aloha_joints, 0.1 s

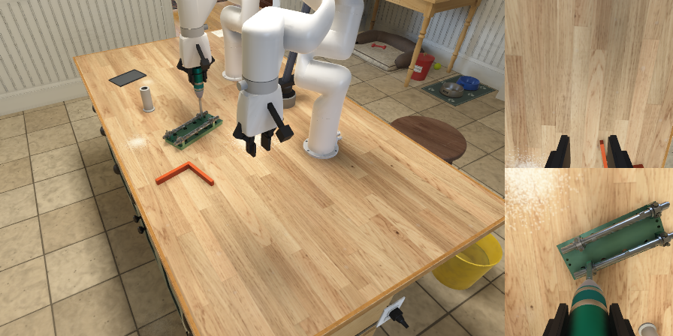R joints 15 -6 30 127 4 58 -46, 365 -22 203, -1 0 -100, 100 -4 -1, 37. L joints -33 -15 7 125 2 69 67, 423 501 269, 0 0 -100, 100 7 0, 34. Camera 769 1074 771, -38 -65 -66, -87 50 0
[-0.567, -0.260, 0.116, 2.190, 0.032, 1.207, 1.174, 0.39, 0.256, -0.103, 0.518, 2.215, 0.067, 1.017, -0.795, 0.41]

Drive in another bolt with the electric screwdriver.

[-0.567, -0.260, 0.116, 2.190, 0.032, 1.207, 1.174, 0.39, 0.255, -0.102, 0.517, 2.207, 0.069, 1.029, -0.797, 0.00]
